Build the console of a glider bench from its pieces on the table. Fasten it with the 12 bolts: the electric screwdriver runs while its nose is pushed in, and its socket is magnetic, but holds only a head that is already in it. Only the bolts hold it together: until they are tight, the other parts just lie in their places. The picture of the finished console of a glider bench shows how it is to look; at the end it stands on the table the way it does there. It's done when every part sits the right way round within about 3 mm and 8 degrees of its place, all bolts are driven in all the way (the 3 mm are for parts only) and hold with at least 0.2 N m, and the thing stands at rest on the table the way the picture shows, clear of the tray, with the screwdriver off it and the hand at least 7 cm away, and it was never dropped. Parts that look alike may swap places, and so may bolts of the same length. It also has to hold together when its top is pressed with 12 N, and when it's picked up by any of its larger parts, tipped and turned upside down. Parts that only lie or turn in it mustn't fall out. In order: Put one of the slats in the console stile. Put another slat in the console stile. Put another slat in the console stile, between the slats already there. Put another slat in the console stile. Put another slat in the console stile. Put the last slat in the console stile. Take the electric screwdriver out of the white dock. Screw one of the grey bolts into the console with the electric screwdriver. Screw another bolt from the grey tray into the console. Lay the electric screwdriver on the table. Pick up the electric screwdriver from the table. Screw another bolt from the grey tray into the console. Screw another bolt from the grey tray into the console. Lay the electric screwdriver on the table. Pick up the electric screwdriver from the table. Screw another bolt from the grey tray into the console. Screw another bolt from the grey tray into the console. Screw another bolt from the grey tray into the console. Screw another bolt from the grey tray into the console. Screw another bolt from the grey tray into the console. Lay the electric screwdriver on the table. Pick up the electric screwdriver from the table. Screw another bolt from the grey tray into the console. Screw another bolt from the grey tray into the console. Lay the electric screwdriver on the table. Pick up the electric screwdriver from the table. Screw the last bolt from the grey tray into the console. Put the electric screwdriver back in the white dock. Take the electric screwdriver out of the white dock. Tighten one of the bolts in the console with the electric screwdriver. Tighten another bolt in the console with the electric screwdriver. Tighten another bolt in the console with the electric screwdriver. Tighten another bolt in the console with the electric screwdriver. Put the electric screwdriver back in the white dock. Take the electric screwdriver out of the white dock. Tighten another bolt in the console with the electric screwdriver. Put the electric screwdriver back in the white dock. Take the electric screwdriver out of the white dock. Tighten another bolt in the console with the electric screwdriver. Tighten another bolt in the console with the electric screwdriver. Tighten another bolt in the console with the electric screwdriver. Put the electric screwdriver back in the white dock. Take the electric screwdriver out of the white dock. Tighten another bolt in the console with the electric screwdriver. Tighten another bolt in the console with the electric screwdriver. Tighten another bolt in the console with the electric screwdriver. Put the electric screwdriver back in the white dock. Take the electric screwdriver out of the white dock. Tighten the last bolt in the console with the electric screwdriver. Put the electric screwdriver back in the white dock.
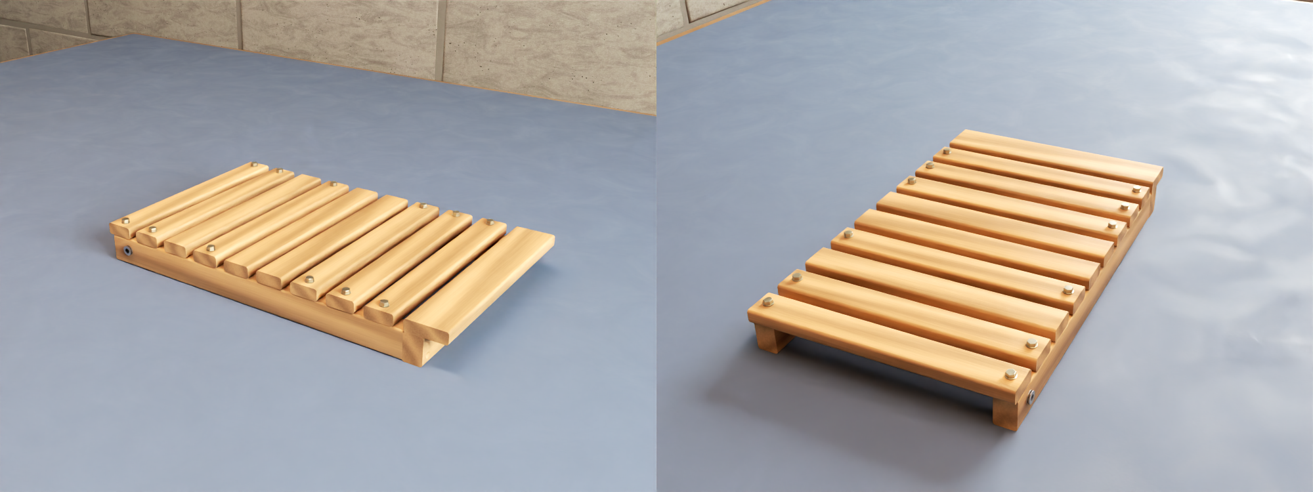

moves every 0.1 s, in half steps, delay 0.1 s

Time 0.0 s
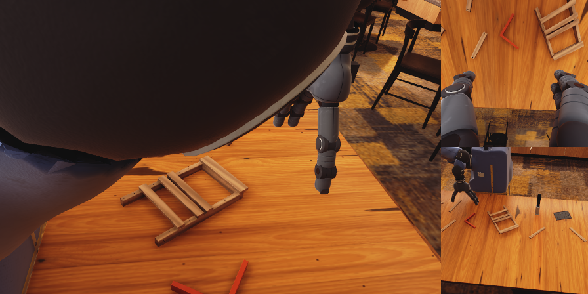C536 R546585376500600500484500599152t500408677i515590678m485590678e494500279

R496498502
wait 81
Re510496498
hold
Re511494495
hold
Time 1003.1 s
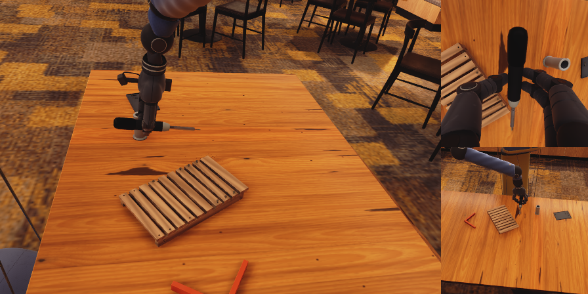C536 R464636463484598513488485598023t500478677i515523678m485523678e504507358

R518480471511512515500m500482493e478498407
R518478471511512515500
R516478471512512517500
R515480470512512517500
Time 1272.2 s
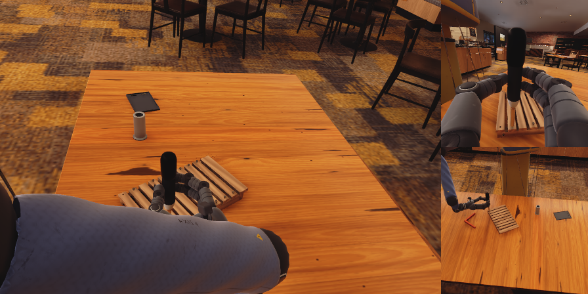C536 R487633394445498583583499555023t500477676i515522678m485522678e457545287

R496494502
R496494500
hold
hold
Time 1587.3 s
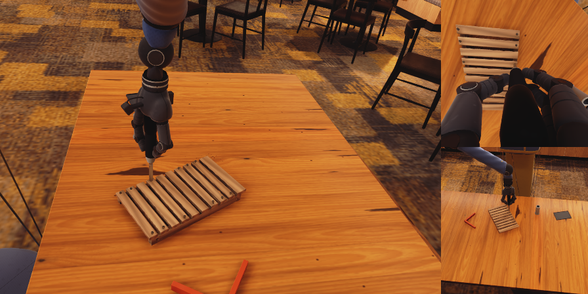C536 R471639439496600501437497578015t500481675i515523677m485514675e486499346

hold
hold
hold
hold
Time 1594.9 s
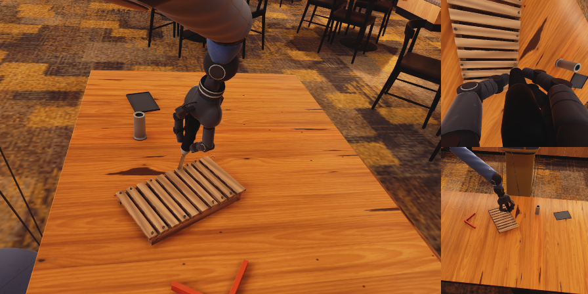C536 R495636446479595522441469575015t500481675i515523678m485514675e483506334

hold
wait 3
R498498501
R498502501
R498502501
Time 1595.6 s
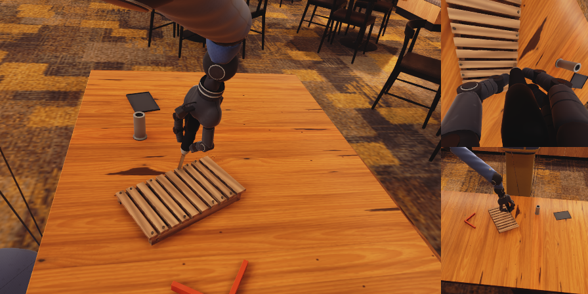C536 R495637446479595522441469575015t500481675i515523678m485514675e483506334

R496502502
R495500504
R493498505
R494498507
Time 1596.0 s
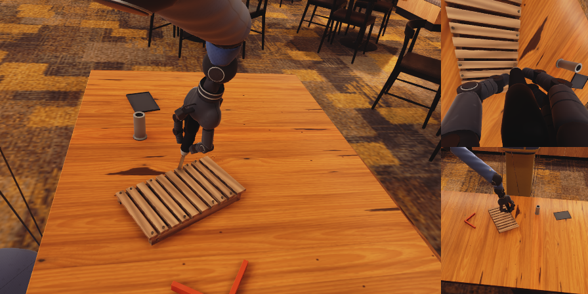C536 R495638446479595522441469575015t500481675i515523678m485514675e483507334

R492498508
hold
hold
R491496508491500495500
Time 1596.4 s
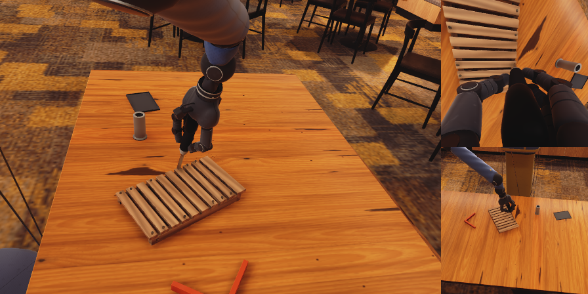C536 R494638447479595522441469575015t500481675i515523678m485514675e483507334

R479492522481500486500
R473490533472498479500
R470492537469498478500e521468615
R477494527477500482500
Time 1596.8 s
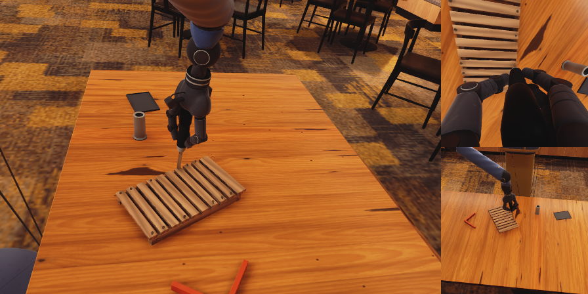C536 R490637452492599506438490578015t500481675i515523678m485514675e486502352

R489496511487500490500
Ri500480492
hold
hold
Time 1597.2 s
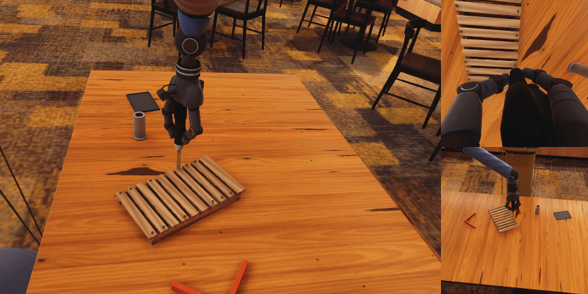C536 R489637453496600501438497578015t500481675i515523678m485514675e487500357

hold
hold
hold
hold
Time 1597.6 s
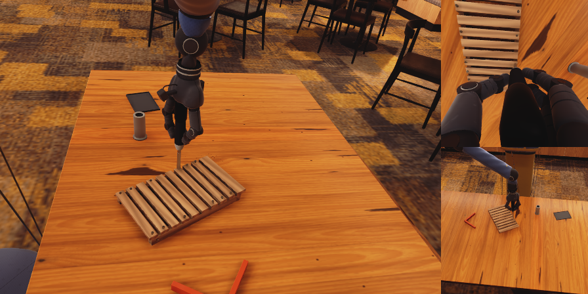C536 R489637453495600500438497578015t500481675i515523678m485514675e487500358

R498502501
R496508502
R496512502
R498514501
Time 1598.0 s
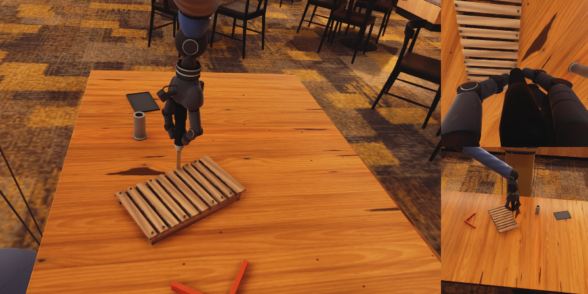C536 R489638453496600500437497578015t500481675i515523678m485514675e487501358

R498516501
R498518501
R498520501i500481494
R498522501
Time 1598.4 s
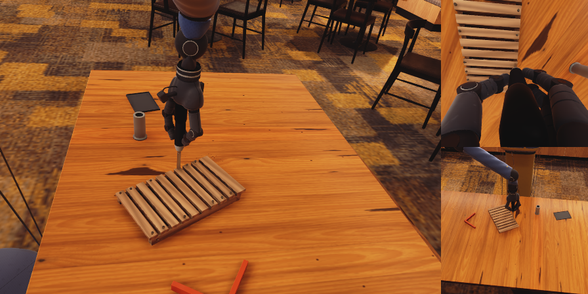C536 R489638453495600500437497578015t500481675i515523678m485514675e487501358

R496522500
R496524500
hold
hold
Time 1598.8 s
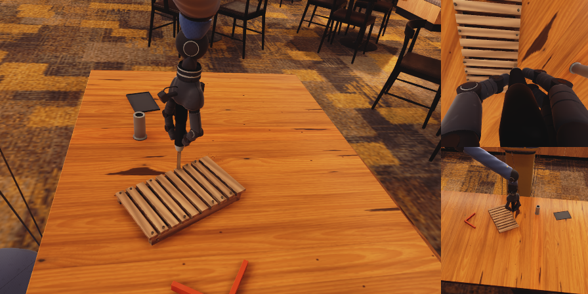C536 R489638453495600500438497578015t500481674i515523678m485514675e487502359

hold
hold
hold
R496524500
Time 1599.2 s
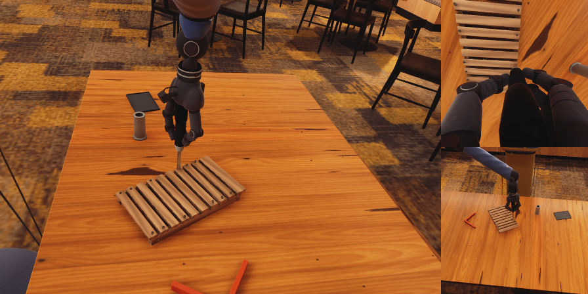C536 R489639453495600500438497578015t500481674i515523678m485514675e487502359

hold
hold
hold
hold
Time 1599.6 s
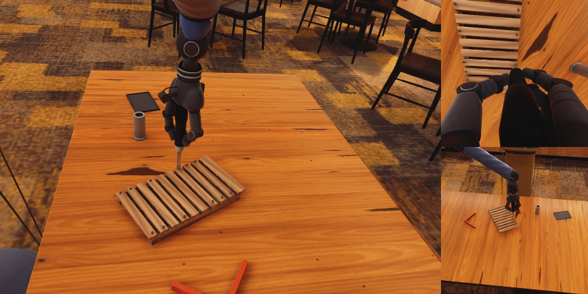C536 R489639453495600500438497578015t500481674i515523678m485514675e487502359

hold
hold
R495524498
hold
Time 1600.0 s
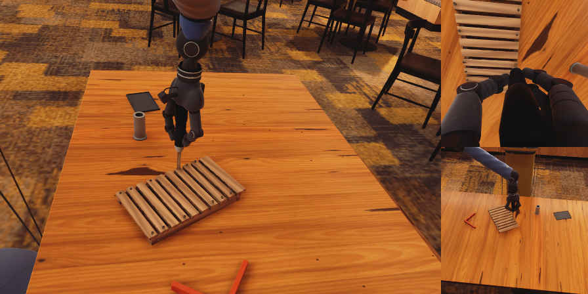C536 R489639453495600500437497578015t500481674i515523678m485514675e487502359

hold
R496524500
hold
hold
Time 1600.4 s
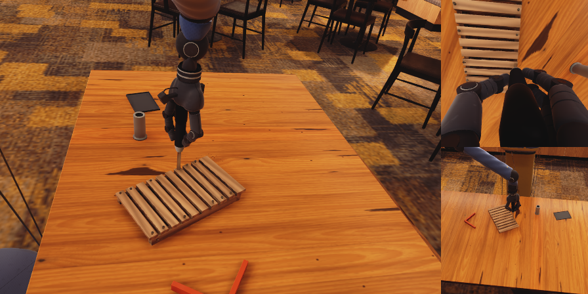C536 R489639453495600500438497578015t500481674i515523678m485514675e487502359

hold
hold
R496524500
hold
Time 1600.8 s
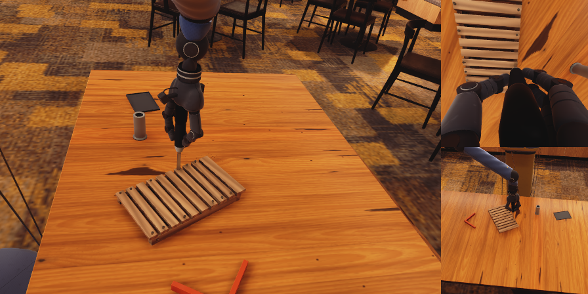C536 R489639453495600500437497578015t500481674i515523678m485514675e487502359

hold
hold
hold
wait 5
Re454740422
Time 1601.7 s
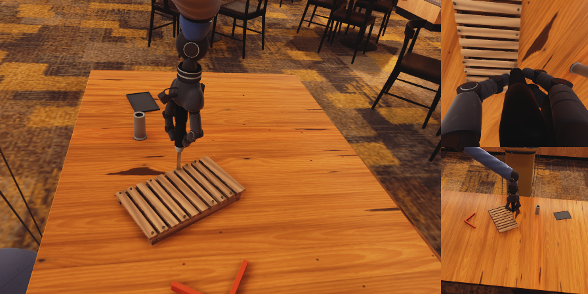C536 R489639453495600500438497578015t500481674i515523678m485514675e487502359

hold
hold
hold
hold
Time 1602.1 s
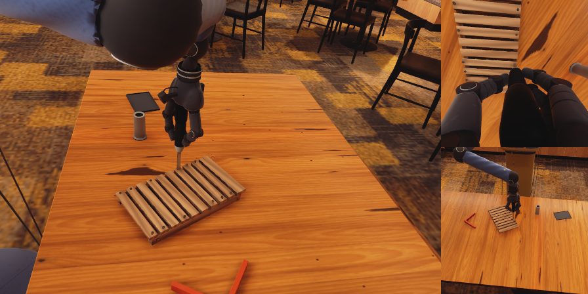C536 R489639453495600500437497578015t500481674i515523678m485513675e482530351

R496526500501500497500
hold
R495524498
hold
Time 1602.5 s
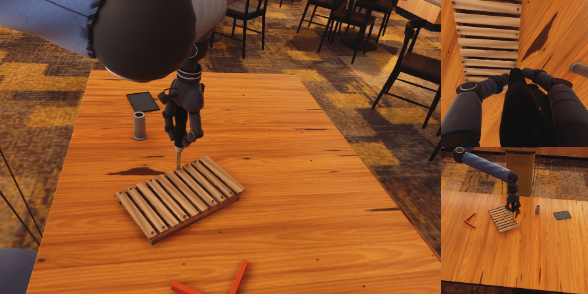C536 R489639453495600500437497578015t500481674i515523678m485513675e482531350

hold
hold
hold
hold
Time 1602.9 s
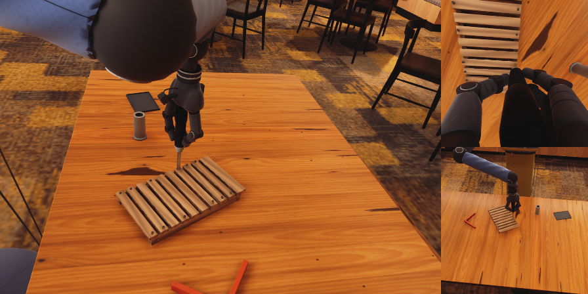C536 R489639453495600500437497578015t500481674i515523678m485513675e482531350

hold
hold
hold
hold
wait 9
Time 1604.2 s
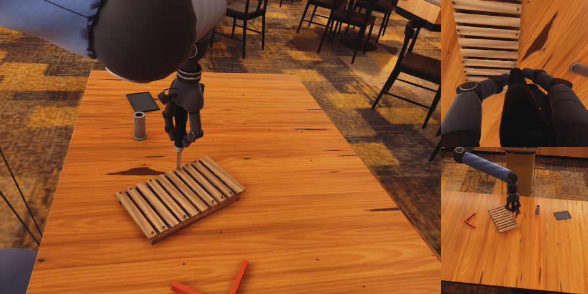C536 R489639453495600500437497578015t500481674i515523678m485513675e482531350

hold
R497522497
R497508499e504486498
R495496498501500497500e508458494
R483492490509500485500e504448464
R471496478520500474500i500481493e491466423
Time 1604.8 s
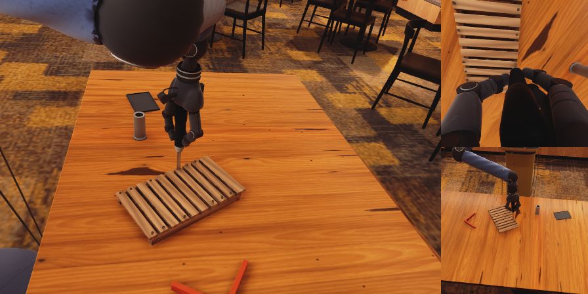C536 R489638453497600501437497578015t500481675i515523678m485513675e483526350

R464500472524500470500
R463504470526500469500
R464510472526500469500
R466510477524500470500e456538401
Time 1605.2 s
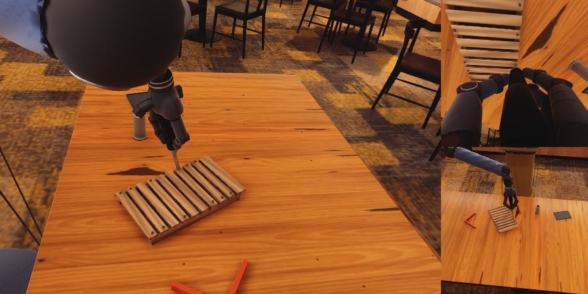C536 R481639447521596521436497577015t500481675i515523678m485514675e477526326

R473506483517500478500
R483498492510500487500
R496484502501500497500
R508472508494500507500
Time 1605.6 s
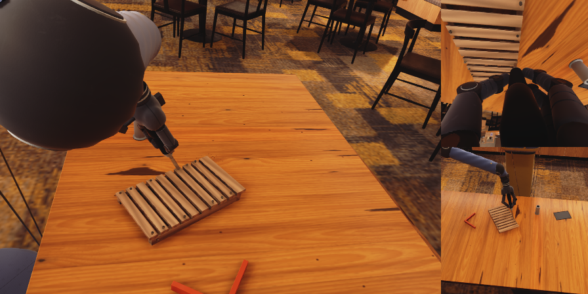C536 R478640444531591529436497577015t500481675i515523678m485513675e473529317

R521476508494500516500
R531486506494498522500
R543490504497496528500
R552490504498498531500
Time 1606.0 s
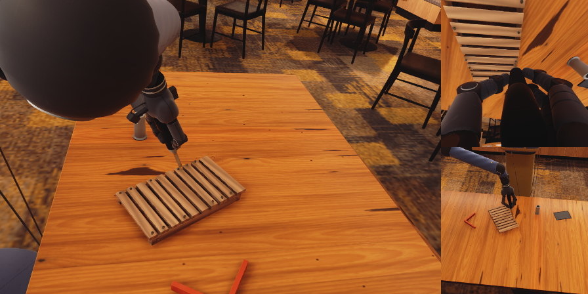C536 R484636446519595525436492576015t500481675i515523678m485513675e475525320

R554492505496498532500e511482521
R553492508496496532500
R551494509496496532500
R550498505497498529500
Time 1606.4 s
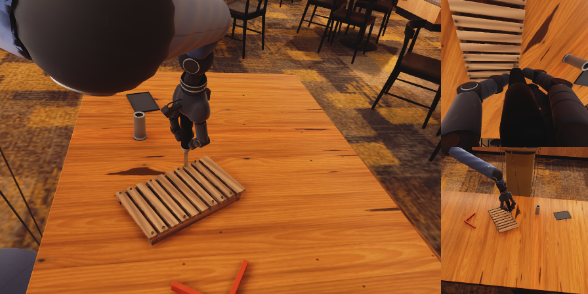C536 R497636447491597523438476575015t500481675i515523678m485513675e478521327

R539500505499498522500
R525504502497498514500
R510502502
R501496502498500501500
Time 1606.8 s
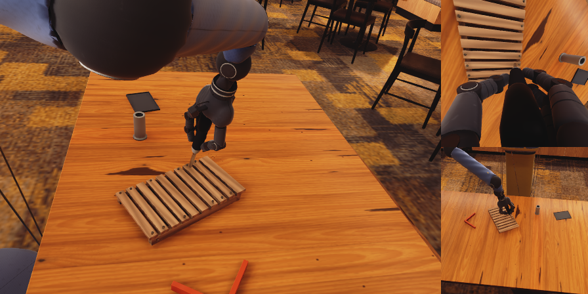C536 R503637447479595522441469574015t500481675i515523678m485513675e480521333

hold
R498496501
hold
hold
hold
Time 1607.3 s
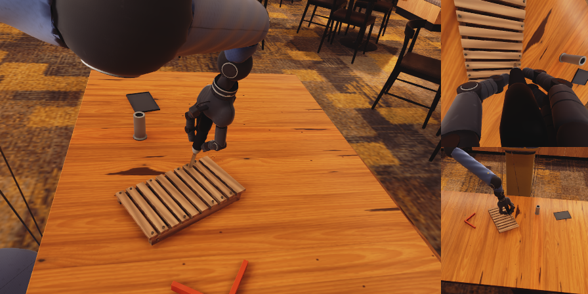C536 R503637447479595522441470575015t500481675i515523678m485513675e480521334

hold
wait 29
R492486508
R483470516503500501500e503488501
R471450528
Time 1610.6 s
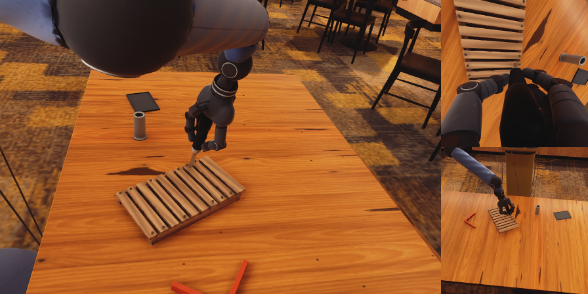C536 R502635448479595522441470575015t500481675i515523678m485513675e481520334

R457432542
R447428555497500499500
R441436566495500498500
R435452571494500496500e518478562
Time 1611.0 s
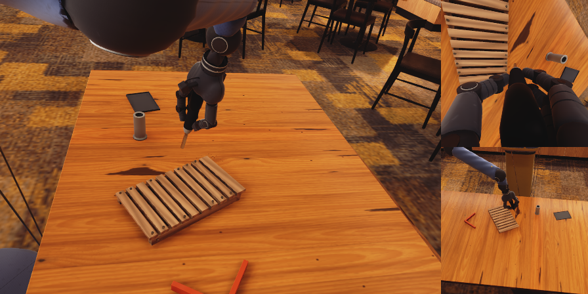C536 R493622458480595522441470575015t500481675i515523678m485513675e483515340

R433468577491500495500e521458580
R428480576489500494500e522452597
R426486577488498492500
R426490577490498491500e509460613
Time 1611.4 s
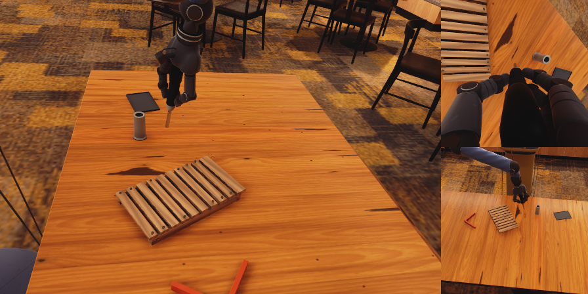C536 R478617474484598515439478577015t500481675i515523678m485513675e487507360

R427492579490500491500e504446622
R429490578490500491500e498456627
R428494576488500492500e491452632
R435496571490500491500e484456626
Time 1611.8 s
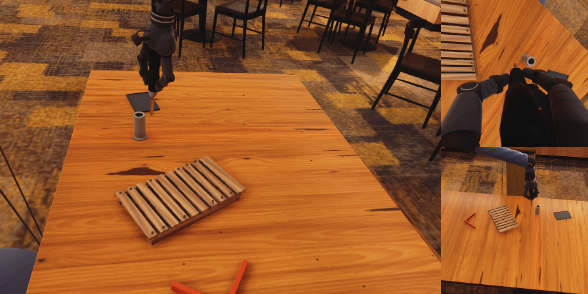C536 R464616489490599508438488578015t500481675i515523678m485513675e487498381

R440500564490500491500
R455506547493498494500
R476524521
R495518504
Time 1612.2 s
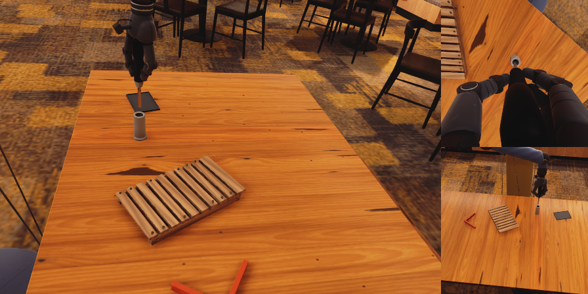C536 R452617502495600500437497578015t500481675i515523678m485513675e484493405

hold
hold
R498496501
hold
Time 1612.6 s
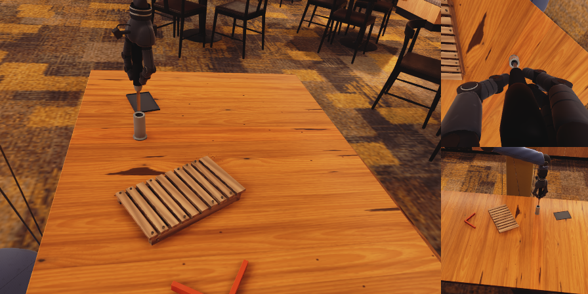C536 R452620503495600500437497578015t500481675i515523678m485513675e483496407

hold
hold
hold
hold
hold
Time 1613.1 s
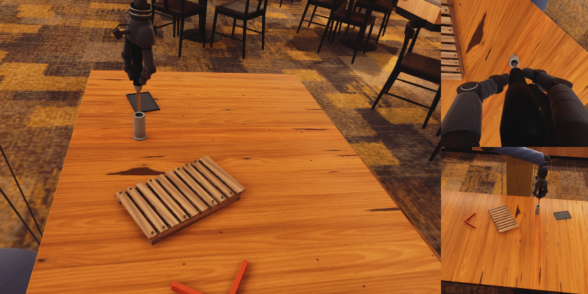C536 R452620503495600500437497578015t500481675i515523678m485513675e483496406

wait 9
R496498502
R498512501
R498528501498502501500
R499542503
R499550503
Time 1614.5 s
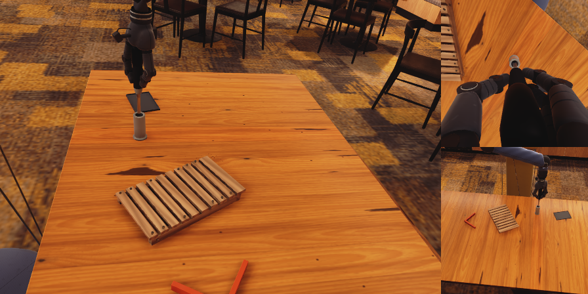C536 R452625503495600500438497578015t500481675i515523678m485513675e483500408

R501556502
R496558502
R496548502e493532509
R496536502
